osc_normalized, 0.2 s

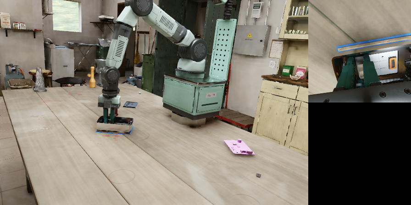R 437 -87 30, 0 0 -100, -80 60 0, 19. Camera 884 850 420, -58 -77 -27, -81 58 8

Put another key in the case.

[0.000, 0.000, 0.031, 0.000, 0.000, 0.000, 0.60]
